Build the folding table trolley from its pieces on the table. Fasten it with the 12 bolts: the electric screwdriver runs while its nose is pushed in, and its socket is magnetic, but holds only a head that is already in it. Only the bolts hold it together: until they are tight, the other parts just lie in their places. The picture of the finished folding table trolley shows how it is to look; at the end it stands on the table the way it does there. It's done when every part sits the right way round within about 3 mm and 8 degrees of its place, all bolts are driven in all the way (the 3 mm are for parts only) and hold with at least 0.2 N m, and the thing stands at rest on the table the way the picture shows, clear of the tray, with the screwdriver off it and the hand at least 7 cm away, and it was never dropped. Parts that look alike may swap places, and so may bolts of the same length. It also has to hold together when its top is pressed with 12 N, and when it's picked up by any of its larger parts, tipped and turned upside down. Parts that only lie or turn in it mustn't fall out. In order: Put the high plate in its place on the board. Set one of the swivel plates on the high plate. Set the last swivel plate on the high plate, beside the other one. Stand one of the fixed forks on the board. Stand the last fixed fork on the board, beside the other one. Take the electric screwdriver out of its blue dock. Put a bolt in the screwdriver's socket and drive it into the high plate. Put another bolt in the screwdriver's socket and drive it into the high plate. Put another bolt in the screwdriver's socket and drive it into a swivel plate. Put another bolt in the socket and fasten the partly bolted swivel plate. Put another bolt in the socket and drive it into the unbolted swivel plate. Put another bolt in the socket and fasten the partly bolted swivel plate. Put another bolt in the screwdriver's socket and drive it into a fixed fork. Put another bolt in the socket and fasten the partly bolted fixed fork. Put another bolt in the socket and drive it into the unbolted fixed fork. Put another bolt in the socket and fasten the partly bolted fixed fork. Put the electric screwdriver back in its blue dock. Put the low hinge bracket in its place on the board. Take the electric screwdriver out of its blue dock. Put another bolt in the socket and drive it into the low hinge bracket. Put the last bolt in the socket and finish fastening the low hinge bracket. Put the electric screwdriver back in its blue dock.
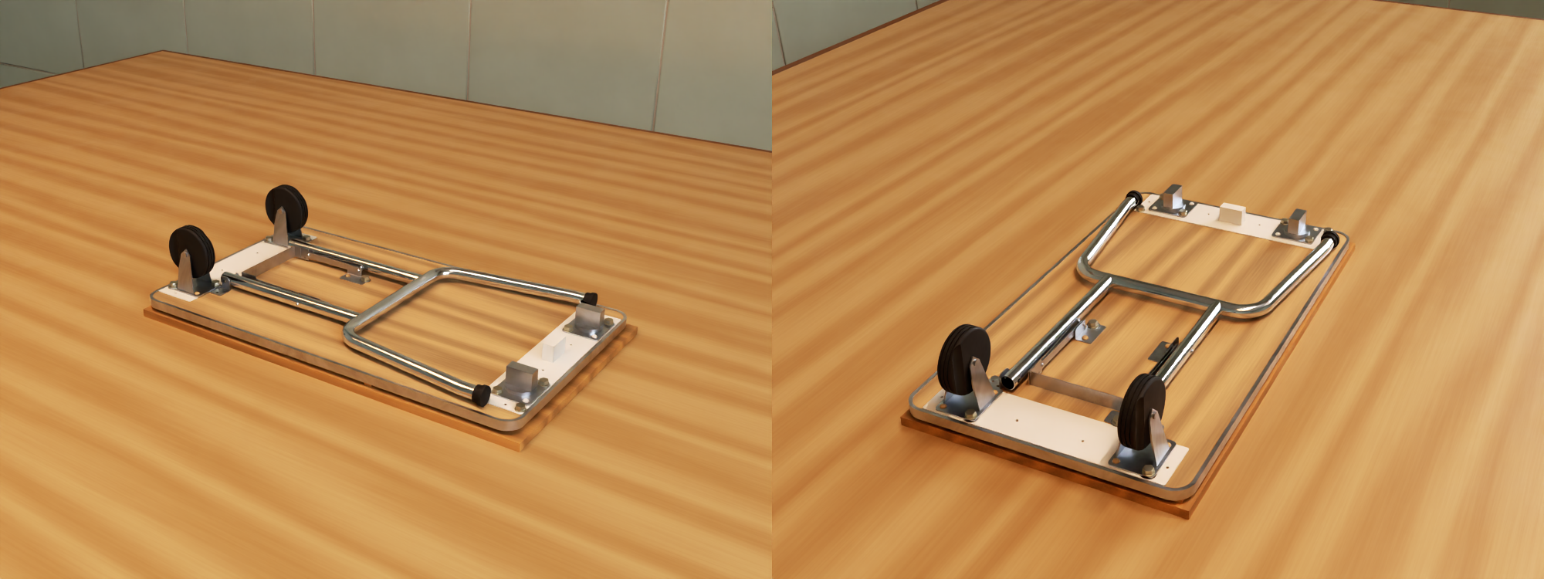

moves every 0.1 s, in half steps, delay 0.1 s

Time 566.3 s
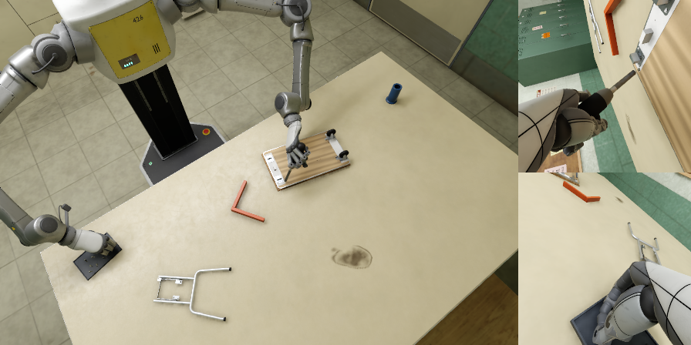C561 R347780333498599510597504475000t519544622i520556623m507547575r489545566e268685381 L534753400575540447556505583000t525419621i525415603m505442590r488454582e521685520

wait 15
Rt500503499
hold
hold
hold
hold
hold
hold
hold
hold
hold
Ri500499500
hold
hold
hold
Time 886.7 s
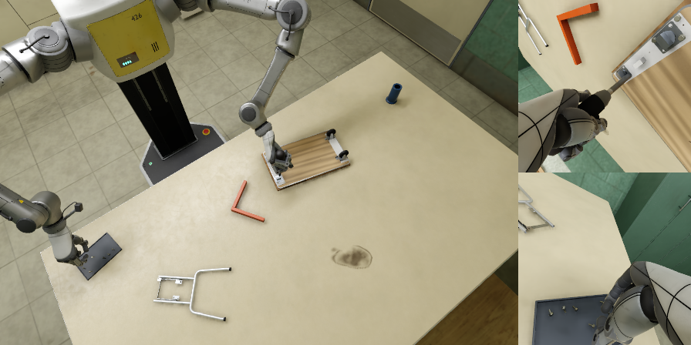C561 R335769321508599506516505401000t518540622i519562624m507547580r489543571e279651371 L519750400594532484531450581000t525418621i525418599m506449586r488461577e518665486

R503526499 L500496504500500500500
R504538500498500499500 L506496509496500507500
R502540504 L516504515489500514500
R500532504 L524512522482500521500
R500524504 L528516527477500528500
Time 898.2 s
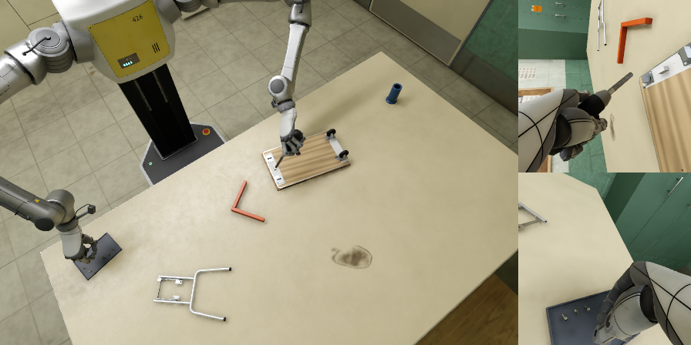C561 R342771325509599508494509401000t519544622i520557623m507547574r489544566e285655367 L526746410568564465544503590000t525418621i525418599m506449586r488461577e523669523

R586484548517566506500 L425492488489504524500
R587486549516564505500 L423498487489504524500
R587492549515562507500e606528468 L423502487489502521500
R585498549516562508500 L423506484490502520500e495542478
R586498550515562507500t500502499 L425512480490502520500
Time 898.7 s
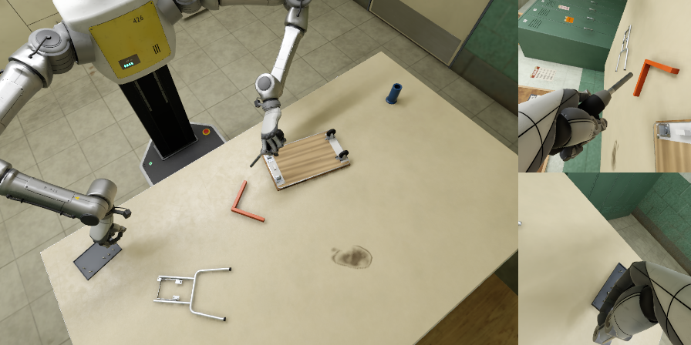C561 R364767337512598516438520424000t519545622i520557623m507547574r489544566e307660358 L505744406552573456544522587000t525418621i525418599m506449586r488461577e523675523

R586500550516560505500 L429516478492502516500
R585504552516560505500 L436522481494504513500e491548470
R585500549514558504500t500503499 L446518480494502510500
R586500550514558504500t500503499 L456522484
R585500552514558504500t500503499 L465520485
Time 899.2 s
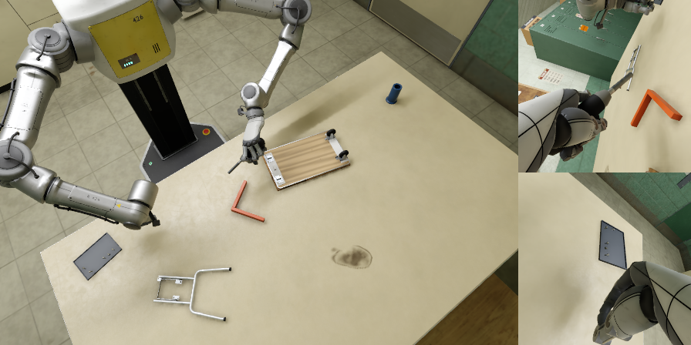C561 R387768350517596521406522474000t519545622i520557623m507547574r489544566e332670355 L487750400541576450541533585000t525418621i525418599m506449586r488461577e521687516

R583500553514558504500 L473516487
R581498552514558504500 L479510492e493510477
R582496550514558504500 L488504497
R585496549512558503500t500502499
R583496548512558503500
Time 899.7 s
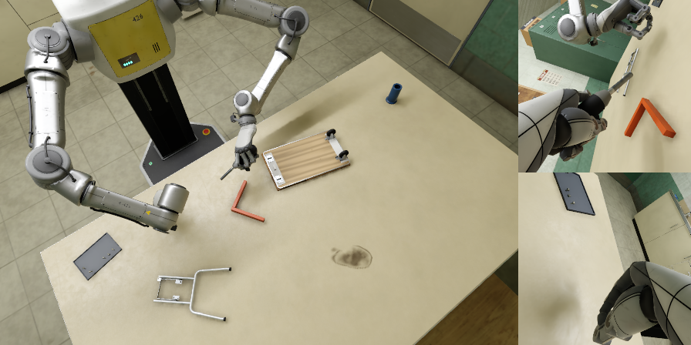C561 R411767364524595522406517530000t519545622i520557623m507547574r489544566e350681359 L481754397541576450541534585000t525418621i525418599m506449586r488461577e519692510

R579496548512558503500
R577496547513556501500
R575492543512554500500
R565490539511550502500
R556486536509544501500
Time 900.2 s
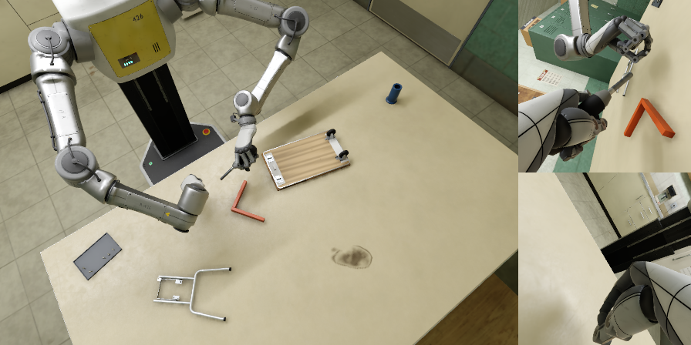C561 R434766377530594518435506575000t519545622i520557623m507547574r489544566e361691364 L481754397541576450541534585000t525418621i525418599m506449586r488461577e519692510

R546480529507534500500
R532476520506524499500
R522476514 L497496501
R511480509
R504488505
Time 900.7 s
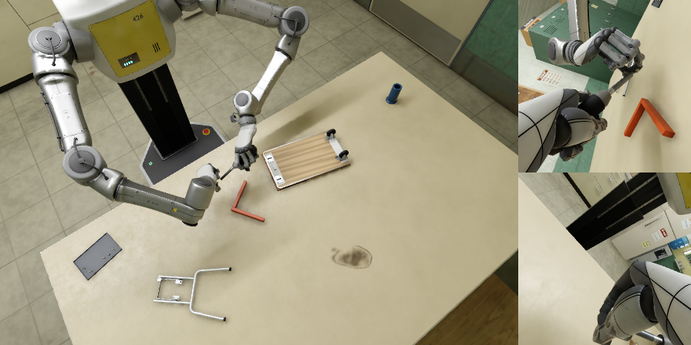C561 R446761384533593515458500591000t519545622i520557623m507547574r489544566e364693366 L481754397541576450541534585000t525418621i525418599m506449586r488461577e519692510

R499492502
R497496501t500503499
Rt500503499
Rt500503499
Rt500502499
hold
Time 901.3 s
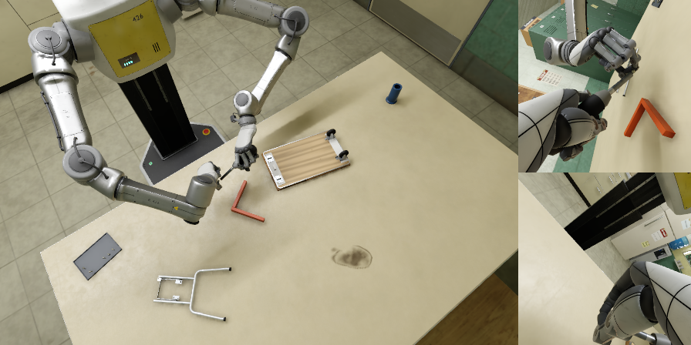C561 R447760384534593515457501590000t519545622i520557623m507547574r489544566e364692366 L481754397541576450541534585000t525418621i525418599m506449586r488461577e519692510

hold
Rt500503499
Rt500503499
Rt500503499
Rt500502499
Rt500502499
hold
Rt500503499
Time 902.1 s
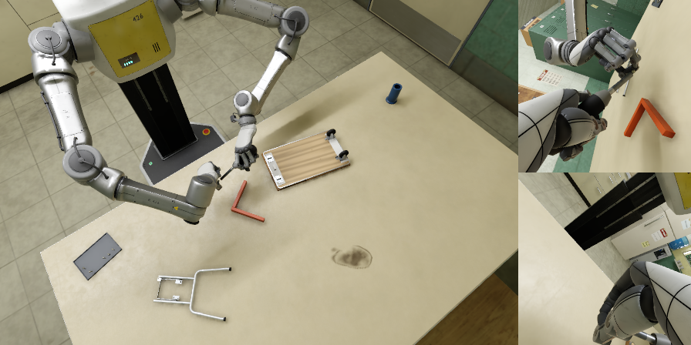C561 R447760384534593515457501590000t519545622i520557623m507547574r489544566e364692366 L481754397541576450541534585000t525418621i525418599m506449586r488461577e519692510

Rt500503499
Rt500503499
Rt500502499
Rt500502499
Rt500502499
Rt500503499
Rt500503499
Rt500503499
Rt500502499
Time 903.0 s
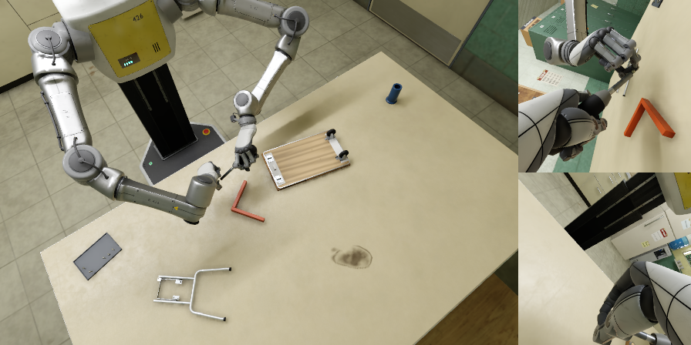C561 R447760384534593515457501590000t519545622i520557623m507547574r489544566e364692366 L481754397541576450541534585000t525418621i525418599m506449586r488461577e519692510

Rt500502499
Rt500503499
Rt500503499
Rt499503499
Rt499502499
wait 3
Rt499503499
Rt499503499
Rt499503499
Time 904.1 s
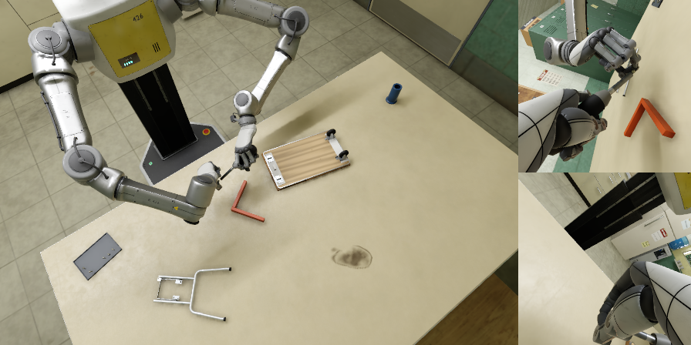C561 R447760384534593515457501590000t519545622i520557623m507547574r489544566e364692366 L481754397541576450541534585000t525418621i525418599m506449586r488461577e519692510

Rt499503498
Rt499503499
Rt499503499
Rt499503499
Rt499503499
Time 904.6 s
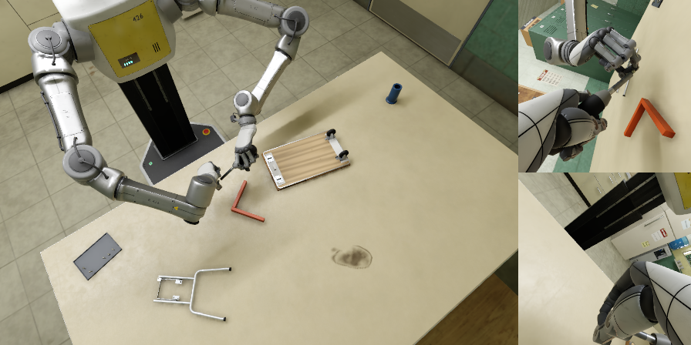C561 R447760384534593515457501590000t519545622i520557623m507547574r489544566e364692366 L481754397541576450541534585000t525418621i525418599m506449586r488461577e519692510

Rt499502498
Rt499503498
Rt499503499
Rt499503499
Rt499503499
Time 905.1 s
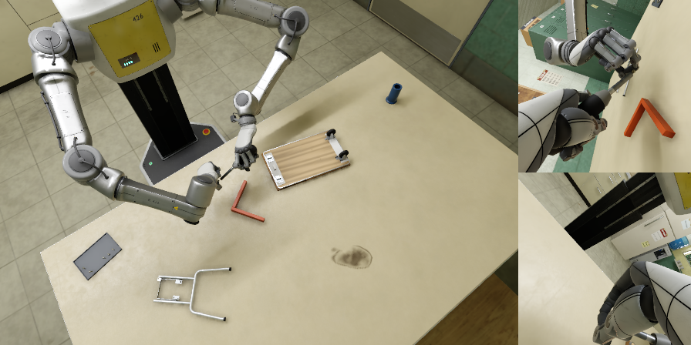C561 R447760384534593515457501590000t519545622i520557623m507547574r489544566e364692366 L481754397541576450541534585000t525418621i525418599m506449586r488461577e519692510

Rt499503499
Rt499503499
Rt499503499
Rt499503499
Rt499503499
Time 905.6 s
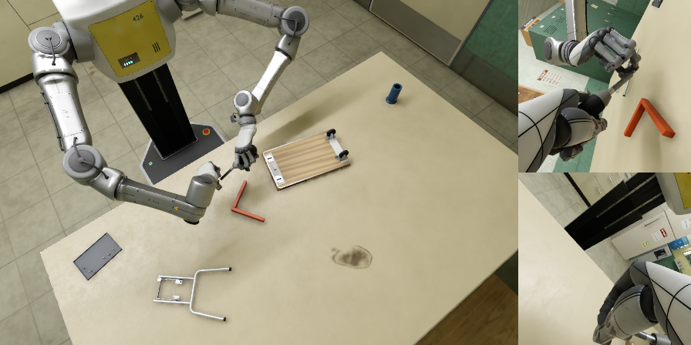C561 R447760384534593515457501590000t519545622i520557623m507547574r489544566e364692366 L481754397541576450541534585000t525418621i525418599m506449586r488461577e519692510

Rt499503499
R499498502t499503499
R503496502t499503498
R506496502t499502498
R503496502t499502499
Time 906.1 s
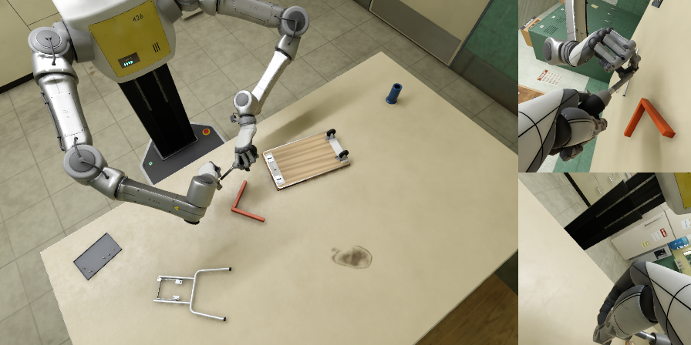C561 R447760384534593515457501590000t519545622i520557623m507547574r489544566e365692366 L481754397541576450541534585000t525418621i525418599m506449586r488461577e519692510

R500496504t499503499
R500496504t499503499
R500496504t499503499
Rt499503499
R499496502t499503499
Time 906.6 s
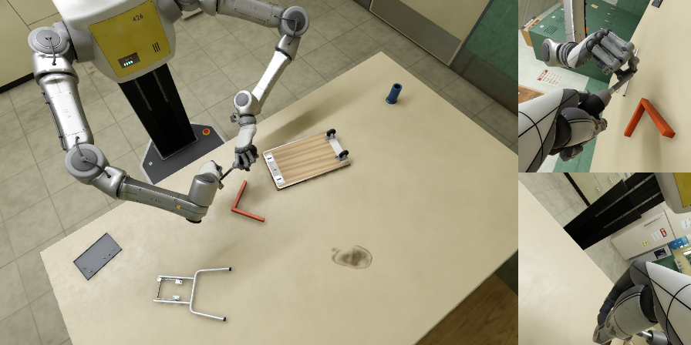C561 R448759385534593515457501590000t519545622i520556623m507547574r489544566e366692366 L481754397541576450541534584000t525418621i525418599m506449586r488461577e519692510

R499496502t499503499
R498496503t499503499
R498494503t499503499
R498494503493504496500t499503499 L495496504507496504500
R497496505483512489500t499503499 L495498508517488511500
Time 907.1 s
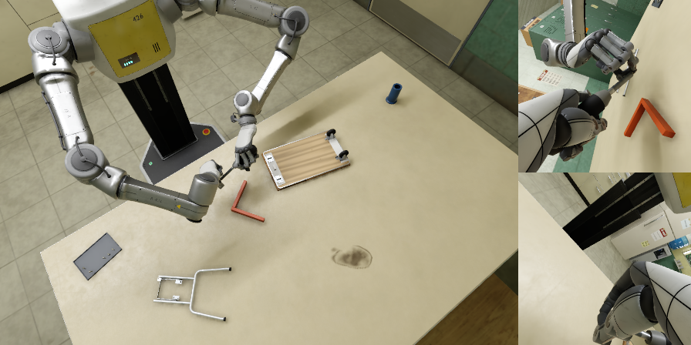C561 R449759385534593515457501590000t519545622i520557623m507547574r489544566e366692366 L481754397540576449541534584000t525418621i525418599m506449586r488461577e519692510

R496496507476518485500t499503499 L491498511524482515500
R494496506473520483500t499503499 L490496512528480516500
R496498507473518483500t499503499 L490496512528480516500i500505498
R496498507475518484500t499503499 L490498512528480516500
R496498507475520484500t499503499 L490496512528480516500e502456456
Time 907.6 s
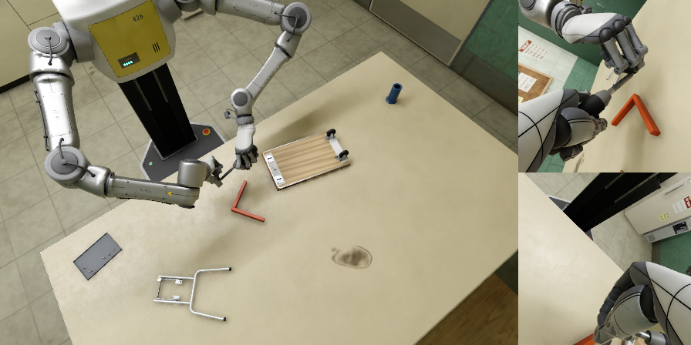C561 R449758386546588489473525593000t519545622i520556623m507547574r489544566e355687361 L480755400535589472524520595000t525418621i525418599m506449586r488461577e520684503

R496498507475518484500t499503499 L489494514528480516500
R496498507475518484500t499503498 L489492514528480516500
R496498507475520484500t499503498 L490492512528480516500
R497498505480514487500t499503498 L490492508522484514500
R496500502t499503499 L494494506
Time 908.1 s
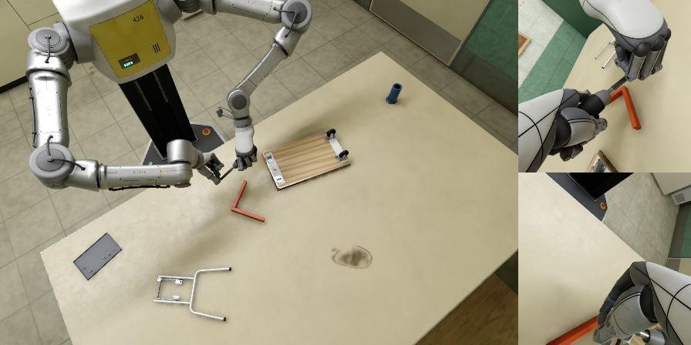C561 R449759386553574459496551586000t519545622i520556623m507547574r489544566e351679358 L477756405523597502505497600000t525418621i525418599m506449586r488461577e520674494

R494502498498502499500t499503499
R492504497t499503499
R491504499t499503499 L497496501
R491502499t499503499
R491502499t499502499
